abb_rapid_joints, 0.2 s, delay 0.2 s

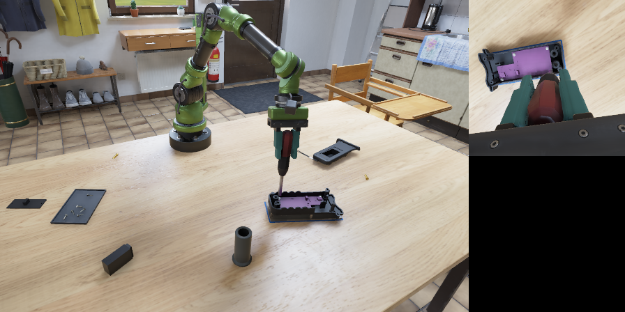R joints 21 25 -15 86 -21 66 -161, 408 -294 190, 10 -25 -96, -93 -35 -1, 32. Camera 453 -982 584, -22 83 -52, 96 28 3
MoveAbsJ [21.2,25.5,-14.6,86.1,-20.8,65.9,-161.4], vmax, fine, tool0;
g_MoveTo 31.9;

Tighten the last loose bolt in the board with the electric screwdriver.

MoveAbsJ [23.4,28.6,-14.7,77.4,-21.8,72.7,-164.8], vmax, fine, tool0;
g_MoveTo 0.0;
